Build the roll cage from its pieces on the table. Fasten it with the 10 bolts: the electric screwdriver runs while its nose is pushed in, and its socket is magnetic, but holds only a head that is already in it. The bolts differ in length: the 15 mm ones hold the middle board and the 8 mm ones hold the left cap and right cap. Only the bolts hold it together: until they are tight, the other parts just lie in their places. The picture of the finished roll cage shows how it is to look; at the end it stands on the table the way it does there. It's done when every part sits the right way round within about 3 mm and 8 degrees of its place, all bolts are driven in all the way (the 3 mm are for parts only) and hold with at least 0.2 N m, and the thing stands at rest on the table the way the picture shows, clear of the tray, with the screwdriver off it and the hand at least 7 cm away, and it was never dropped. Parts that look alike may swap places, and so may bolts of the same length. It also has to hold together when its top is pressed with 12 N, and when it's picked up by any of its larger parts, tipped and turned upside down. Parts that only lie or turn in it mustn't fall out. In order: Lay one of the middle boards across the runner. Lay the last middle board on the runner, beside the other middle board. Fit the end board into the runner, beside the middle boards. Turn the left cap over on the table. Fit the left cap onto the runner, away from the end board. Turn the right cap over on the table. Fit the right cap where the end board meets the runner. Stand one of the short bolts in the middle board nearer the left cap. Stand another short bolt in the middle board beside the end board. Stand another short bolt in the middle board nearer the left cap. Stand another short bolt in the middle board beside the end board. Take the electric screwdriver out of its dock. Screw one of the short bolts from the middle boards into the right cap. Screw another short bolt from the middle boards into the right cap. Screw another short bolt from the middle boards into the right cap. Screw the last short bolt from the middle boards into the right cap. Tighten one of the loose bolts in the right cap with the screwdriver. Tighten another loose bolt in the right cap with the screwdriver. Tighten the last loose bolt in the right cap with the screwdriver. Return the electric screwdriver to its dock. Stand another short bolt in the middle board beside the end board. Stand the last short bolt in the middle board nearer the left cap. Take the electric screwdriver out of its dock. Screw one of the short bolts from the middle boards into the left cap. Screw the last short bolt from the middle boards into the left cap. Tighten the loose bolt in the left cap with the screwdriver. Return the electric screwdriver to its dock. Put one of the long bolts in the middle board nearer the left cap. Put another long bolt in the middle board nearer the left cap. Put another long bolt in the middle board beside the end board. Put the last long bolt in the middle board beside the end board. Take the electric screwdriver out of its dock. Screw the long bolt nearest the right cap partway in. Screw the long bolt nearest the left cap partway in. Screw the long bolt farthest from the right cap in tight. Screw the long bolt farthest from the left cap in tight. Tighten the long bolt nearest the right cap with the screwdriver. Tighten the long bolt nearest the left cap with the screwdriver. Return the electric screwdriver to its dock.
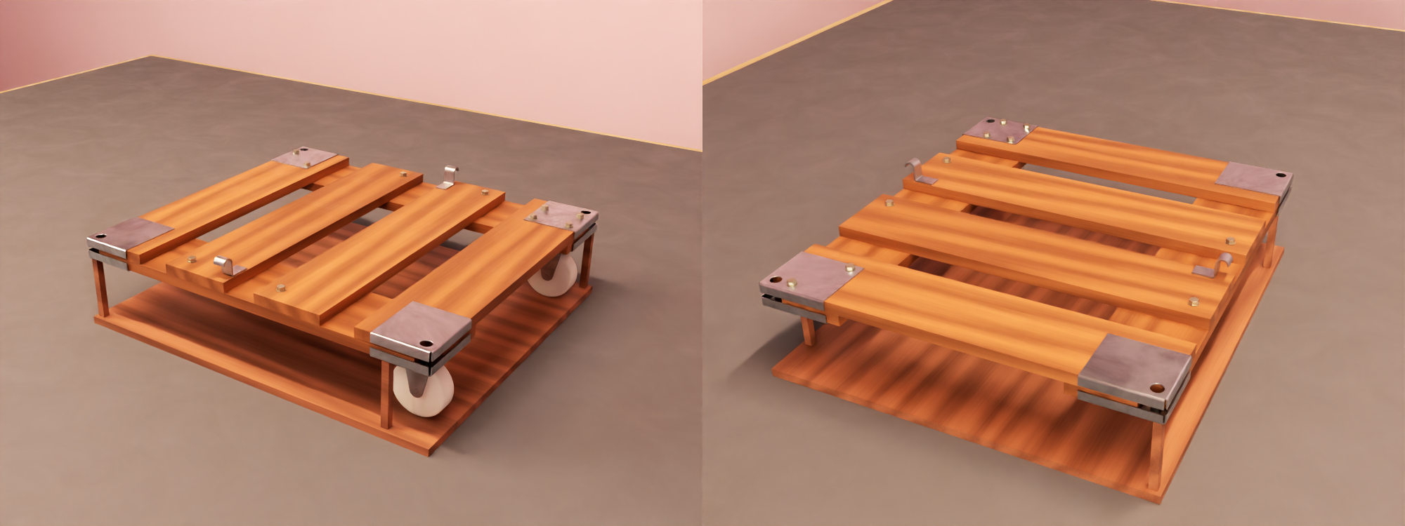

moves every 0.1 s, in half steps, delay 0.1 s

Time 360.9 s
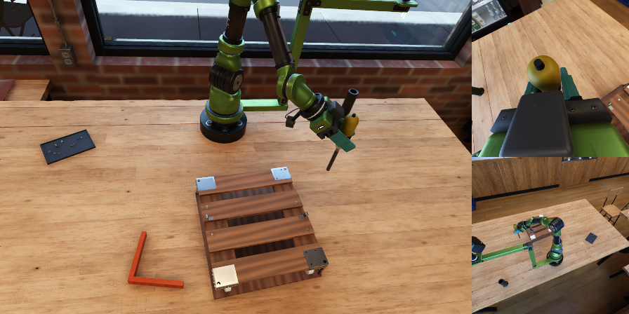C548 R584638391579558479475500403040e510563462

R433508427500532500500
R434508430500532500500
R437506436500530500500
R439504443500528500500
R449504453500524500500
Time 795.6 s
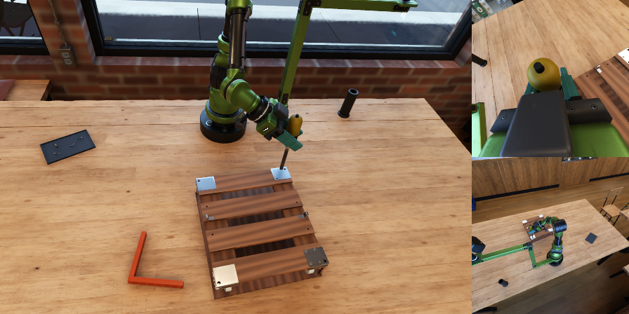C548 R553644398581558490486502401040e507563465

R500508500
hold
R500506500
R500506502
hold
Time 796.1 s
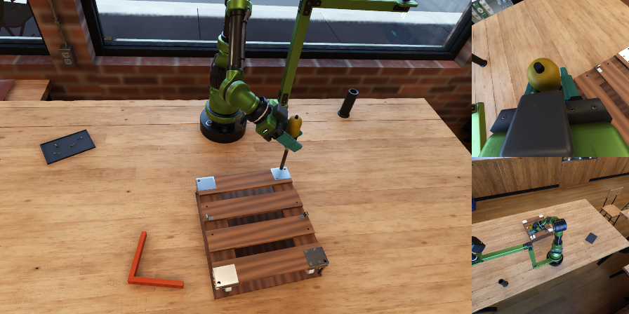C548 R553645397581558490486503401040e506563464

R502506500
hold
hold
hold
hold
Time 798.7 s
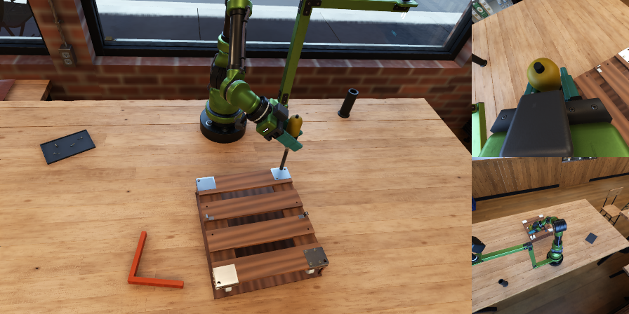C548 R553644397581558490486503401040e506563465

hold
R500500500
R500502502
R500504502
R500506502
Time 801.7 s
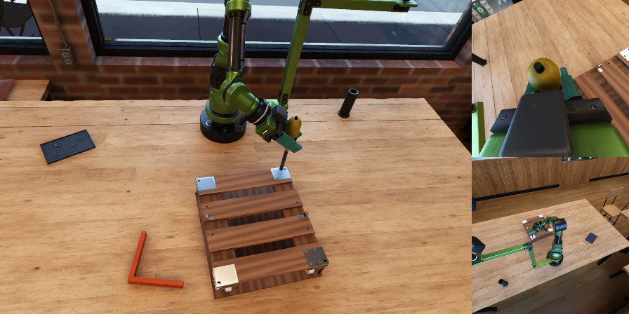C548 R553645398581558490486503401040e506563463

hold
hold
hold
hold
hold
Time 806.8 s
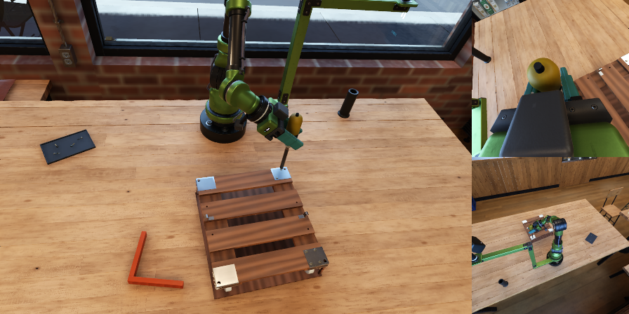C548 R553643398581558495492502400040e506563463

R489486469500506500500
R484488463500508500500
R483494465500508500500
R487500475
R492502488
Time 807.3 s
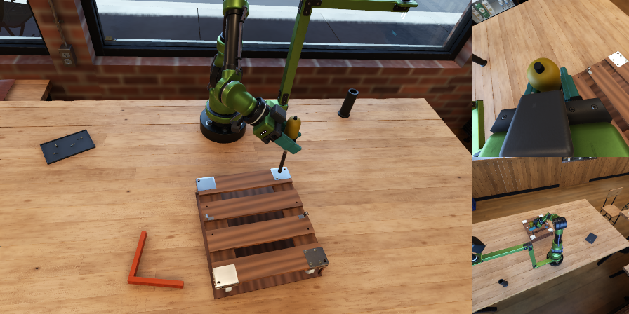C548 R550640390581558491487503401040e504563460

R497500495
hold
hold
hold
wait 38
R500502500
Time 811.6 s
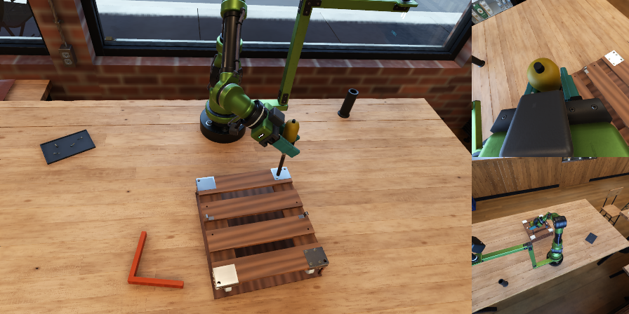C548 R549640389581558490486503401040e504563458

R500510502
R500512502
R500508500
R498506500500502502500
R500508500
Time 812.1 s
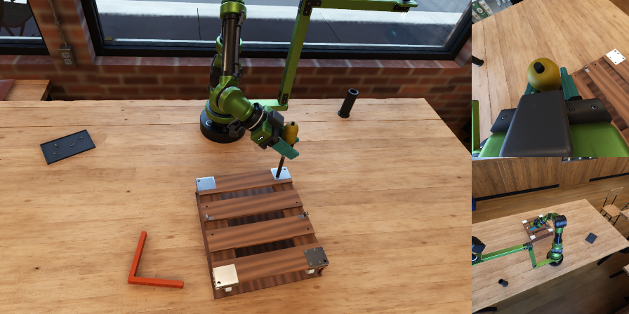C548 R549643389581558490486502401040e503563457

R500506500
R500506500
R498508500
R498510502
hold
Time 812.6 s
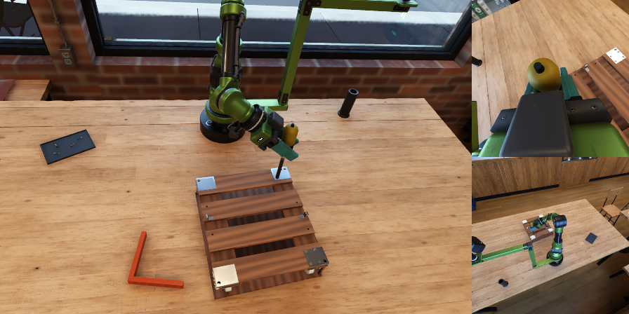C548 R549644389581558490486502401040e503563456

R500508500
hold
hold
hold
hold
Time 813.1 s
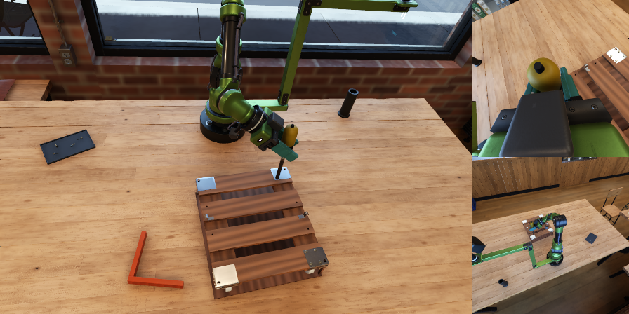C548 R549645389581558490486502401040e503563456

hold
hold
hold
hold
hold
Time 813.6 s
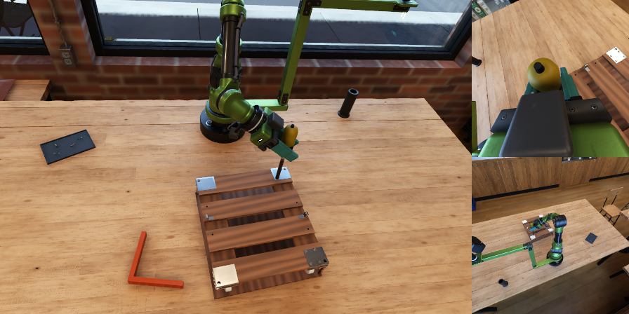C548 R549645389581558490486502401040e503563456

hold
hold
hold
hold
hold
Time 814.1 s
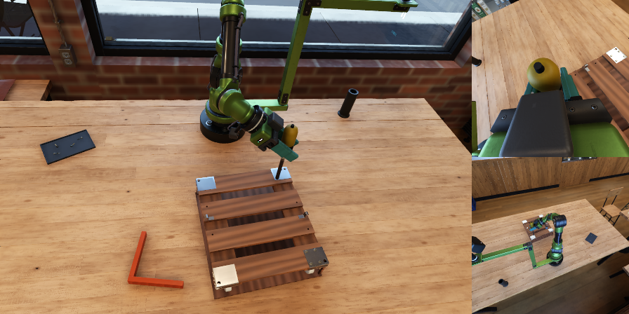C548 R549645389581558490486502401040e503563456

hold
hold
hold
hold
hold
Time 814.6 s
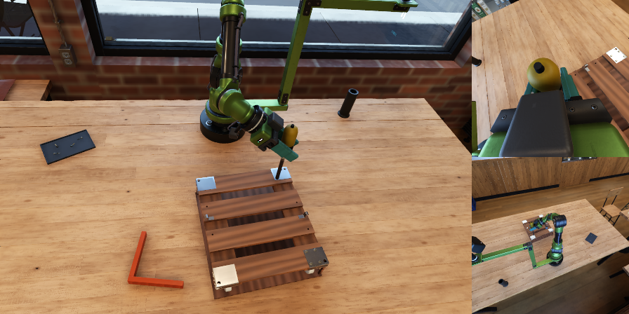C548 R549645389581558490486502401040e503563456

hold
hold
hold
R500506502
R500508500
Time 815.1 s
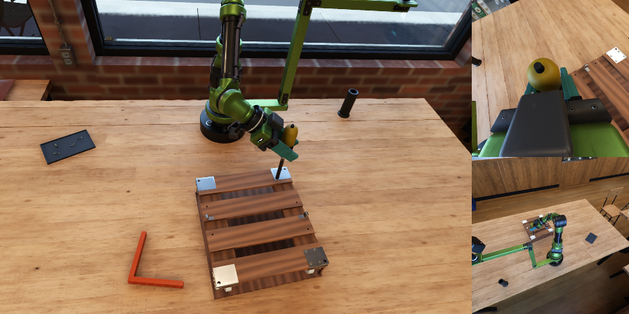C548 R549645389581558490486502401040e503563456

R500508500
R500508502
hold
hold
hold
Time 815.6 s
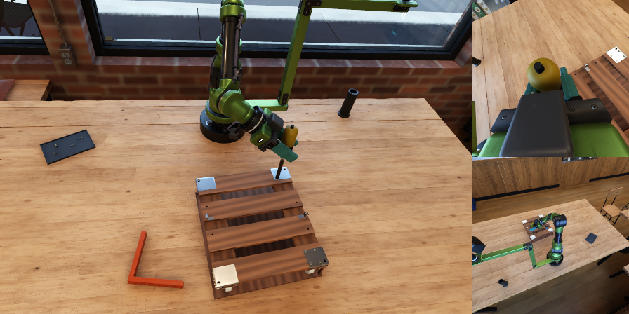C548 R549645389581558489486502401040e503563455

hold
R500508500
hold
hold
hold
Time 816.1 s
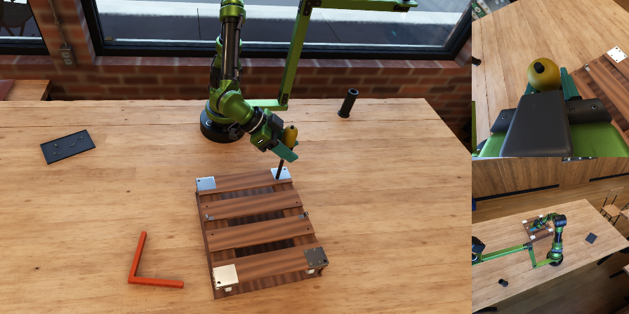C548 R549645389581558490486502401040e503563455

R498506500500502500500
hold
hold
hold
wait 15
R500504502
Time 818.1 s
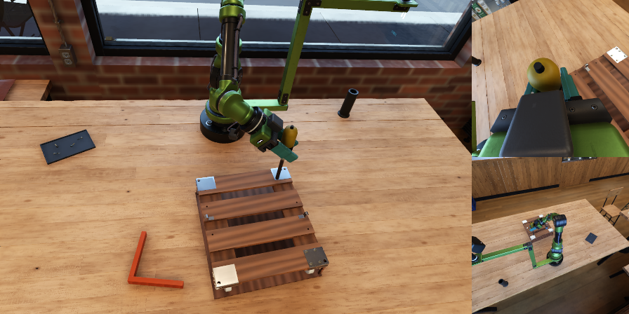C548 R549645389581558490486502401040e503563455

R502502502500498502500
R502498502500494500500
R500496502500492500500
R500496502500492500500
R500494500500494500500
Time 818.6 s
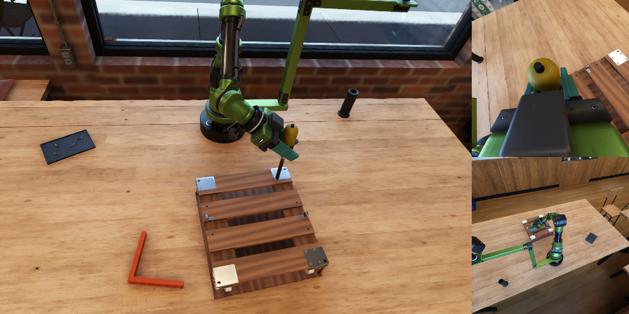C548 R549644389581558493490502401040e503563455

R500490500
R500488500
hold
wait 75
R502496500
R505490503500498500500
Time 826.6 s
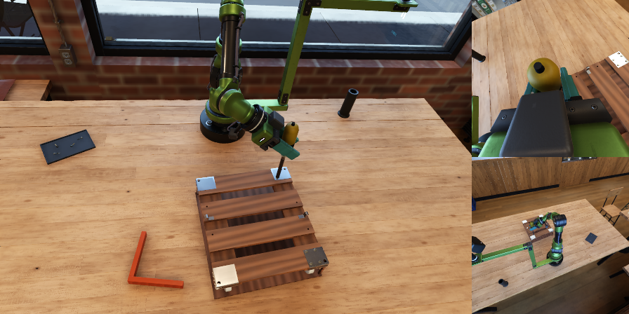C548 R549643389581558495492502400040e503563455

R514484509500494500500
R529482519500490500500
R543484528500486500500
R554484541500482500500
R561486549500480500500
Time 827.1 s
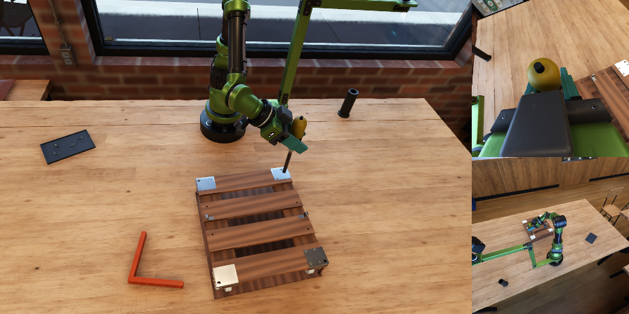C548 R555640393581559500499502400040e504563457

R563488555500478500500
R565490558500476498500
R566490560500476498500
R568490561500478500500
R568488561500478500500
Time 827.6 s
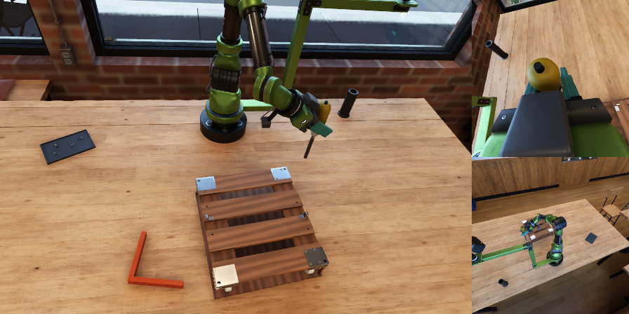C548 R573637408579558517520502402040e506563461

R566488562500478500500
R562488568500478500500
R560488571500478498500
R557490573500478498500
R557490575500478500500
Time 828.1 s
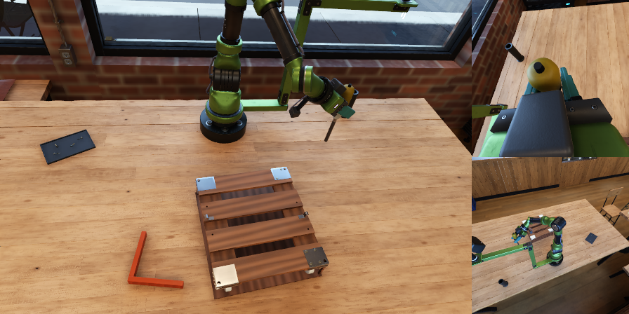C548 R590634426574558533540502408040e507563461

R556490576500478500500
R556490578500478500500
R553490582500478500500
R551490583500478500500
R549492583500478498500e515508452
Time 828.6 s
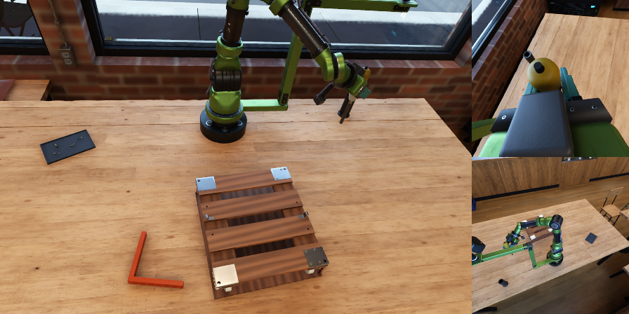C548 R606632448565559548558502419040e509563456

R546492584500478498500
R544488584500478500500
R541488589500476500500
R537488589500478498500
R533490588500480498500
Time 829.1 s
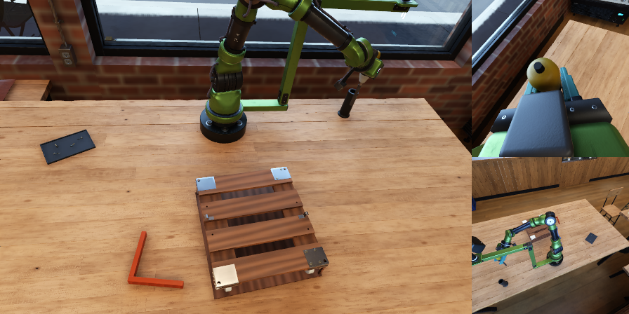C548 R618630471553559561574502433040e516566443

R530492583500480500500
R525498571500482500500
R518504557500486500500
R513506540500490500500
R508506520
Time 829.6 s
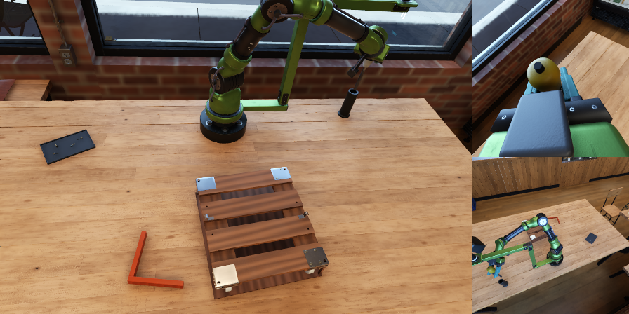C548 R625629492542558570585503447040e529571439

hold
R500500500
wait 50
R500500500
R501506504
R504512509
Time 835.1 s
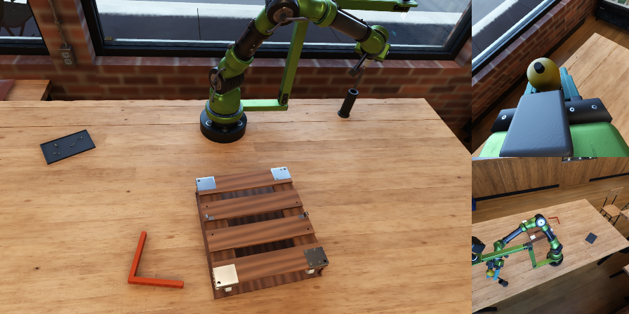C548 R626630495540558571586502449040e531572438

R508516512498500498500
R508518512
R505524507
R502534502
R498550502
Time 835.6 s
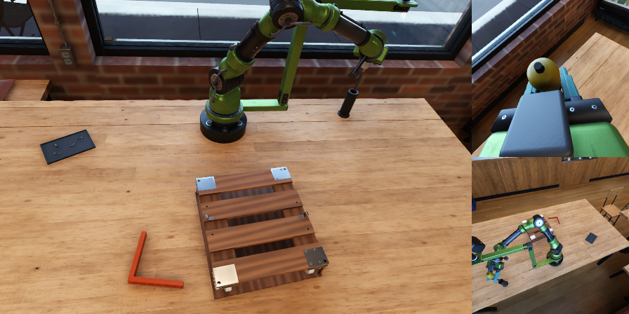C548 R628635498541558570586501449040e535574437

R496560501
R498566498
R501566496
R500558498
R500548500
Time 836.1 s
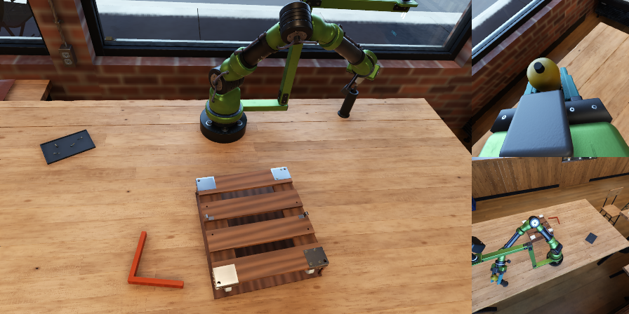C548 R628651498541558570586501449040e541581430

R498536500
R498524500
R500514500
R500512500
R500510500
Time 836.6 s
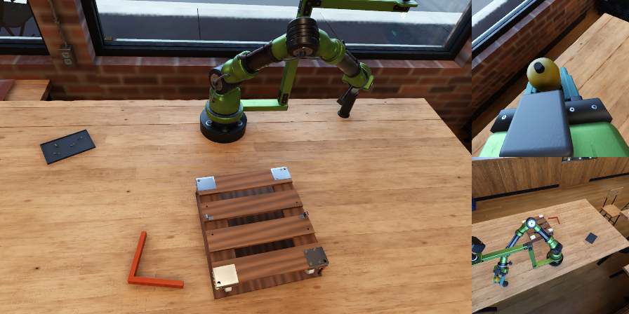C548 R628660498541558570586501449040e546586426

R500508500
R500504500
R500502500
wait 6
R500502500500500500530
hold
hold
hold
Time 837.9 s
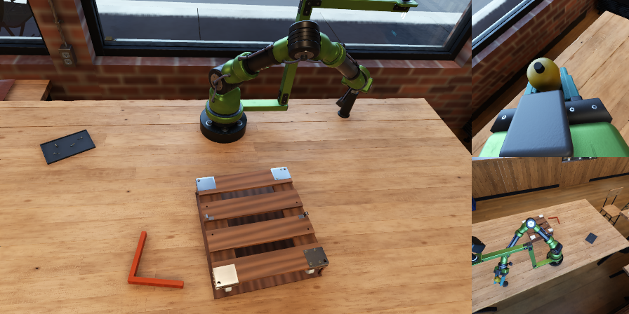C548 R628662498541558570586501449040e547587426

hold
hold
hold
hold
R495492495
R488478483e478480505
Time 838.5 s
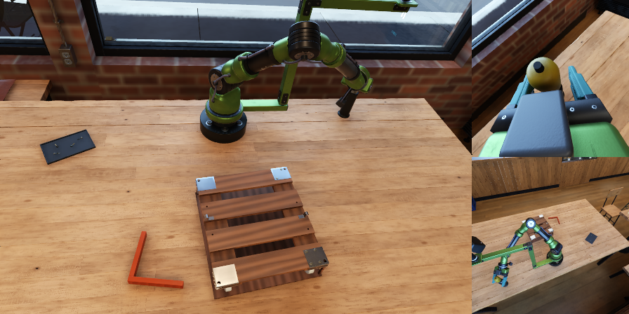C548 R628662498541558570586501449070e547587426

R480464471
R476454460
R475452457
R479462465
R486472472
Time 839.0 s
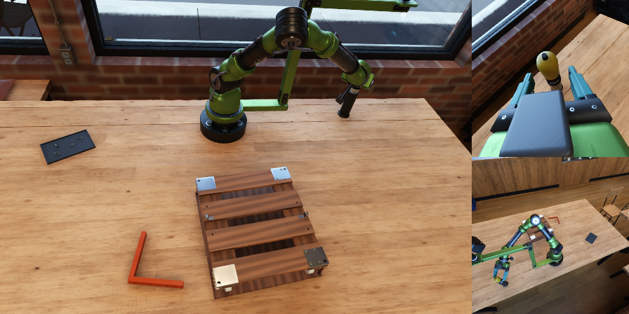C548 R622653490541558570586501449070e536580426

R487474476
R488480481
hold
hold
R500500500
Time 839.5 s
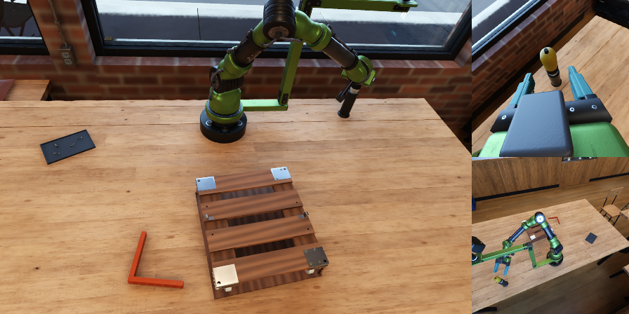C548 R619647484541558570586501449070e530576427

hold
hold
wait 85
R500498498500502502500
R498492489497506503500
R493488478493514505500
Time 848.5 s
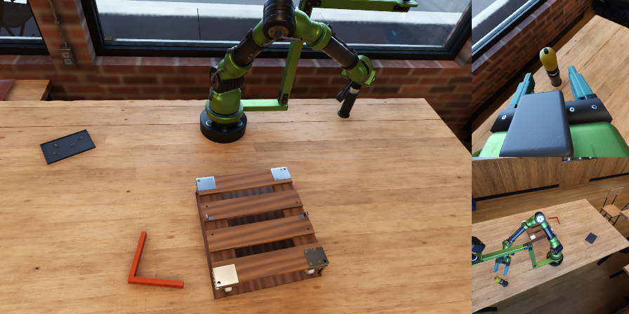C548 R619646483541559570585502448070e529576427

R486488462486524509500
R481492448482532514500
R475502439481540518500
R470512432481544520500
R465518428481546522500
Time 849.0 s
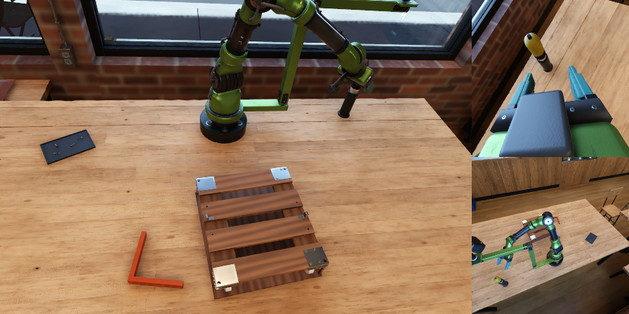C548 R614645471550573547567502426070e519567442

R459518427484548523500
R453516428487550522500
R449516429489550522460
R446518430492550525460
R444518432495550523460
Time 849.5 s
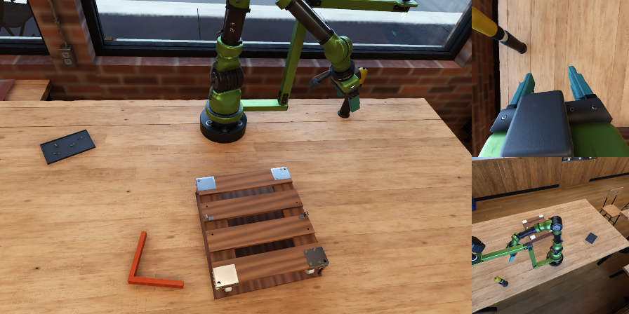C548 R602650451547587514527501404070e510563459

R441514433497552522500
R439510437499552520500
R435508436501552521462
R430510439504552519500
R429514443504554517500
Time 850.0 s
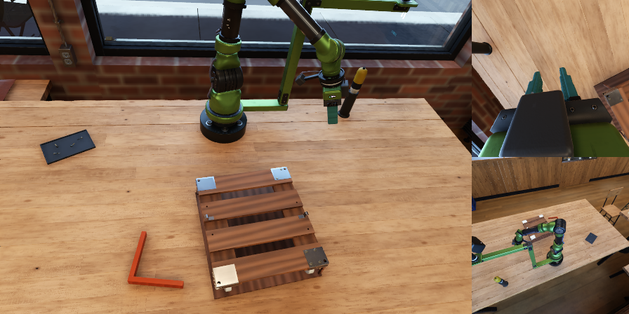C548 R586653433530595494479501402030e506563466

R429516445505554515500
R427514444505554513500
R424512446508554512500
R422512447508554510500
R421512451506554508500
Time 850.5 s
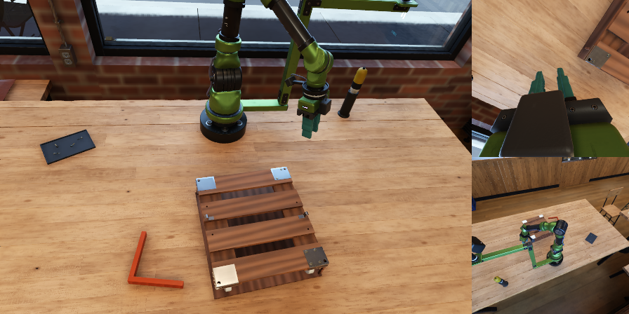C548 R566657418513599489433501425028e506563469

R418510455507554506500
R416510456507554506500
R415512458507554506500
R415512460505554503500
R412514463503556503500
